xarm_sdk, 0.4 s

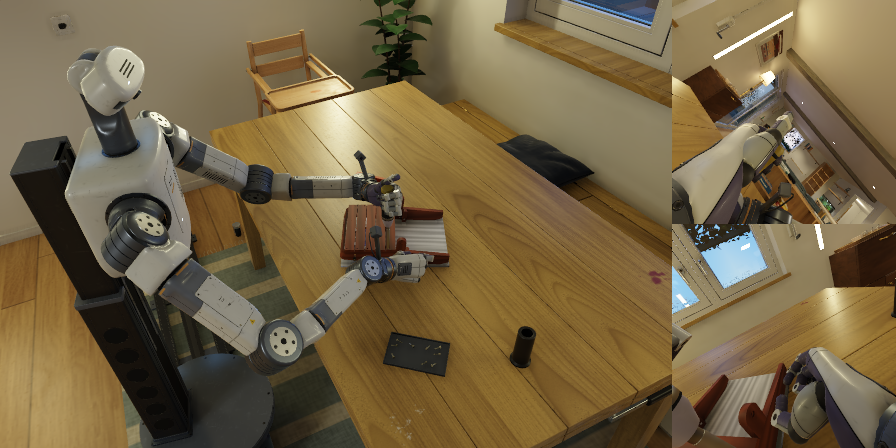R 704 -64 73, 40 77 -50, 89 -46 1, 7, tips 18 31 106, 18 63 108, 6 43 74, -10 40 66, -21 39 60. L 610 -49 262, -51 -83 23, -85 46 -25, 0, tips 66 -95 79, 22 -50 88, 5 -46 84, -11 -43 80, -29 -47 76. Base. Camera 323 -1036 1037, 13 77 -63, 97 -23 -7
right.set_servo_cartesian([703.8, -63.9, 72.9, 179.4, -60.2, 63.5])
right.set_gripper_position(59)
right.move_thumb(17.6, 31.4, 106.4)
right.move_index(17.8, 62.9, 108.0)
right.move_middle(6.4, 43.3, 73.8)
right.move_ring(-9.6, 40.0, 66.3)
right.move_little(-21.0, 38.8, 59.7)
left.set_servo_cartesian([610.3, -49.3, 261.7, -46.9, -70.1, 107.0])
left.set_gripper_position(0)
left.move_thumb(66.3, -95.0, 79.3)
left.move_index(21.8, -50.1, 87.9)
left.move_middle(5.0, -46.1, 83.8)
left.move_ring(-11.4, -43.0, 79.6)
left.move_little(-28.9, -47.2, 75.9)
base.move(0.0, 0.0, 0.0)

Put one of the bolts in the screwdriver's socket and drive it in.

right.set_servo_cartesian([704.3, -63.8, 72.3, 179.5, -60.2, 63.4])
right.set_gripper_position(62)
right.move_thumb(17.5, 31.5, 106.4)
right.move_index(18.4, 62.8, 107.9)
right.move_middle(6.4, 43.6, 73.7)
right.move_ring(-9.7, 40.2, 65.9)
right.move_little(-20.9, 38.9, 59.9)
left.set_servo_cartesian([610.8, -48.5, 257.1, -46.2, -70.0, 106.3])
left.move_thumb(64.7, -95.4, 80.1)
left.move_index(21.8, -48.4, 83.3)
left.move_middle(5.0, -45.8, 79.1)
left.move_ring(-11.5, -43.3, 76.3)
left.move_little(-28.9, -46.8, 74.5)
base.move(0.0, -0.2, 0.0)
